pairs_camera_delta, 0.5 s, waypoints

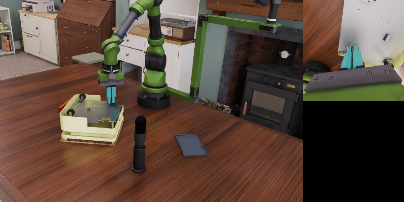R -170 -6 1207, -6 90 43, -93 10 -35, 6. Camera 1362, 5 -92 -40

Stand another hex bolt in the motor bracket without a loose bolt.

position x=+0 y=+10 z=+4 grip=-6
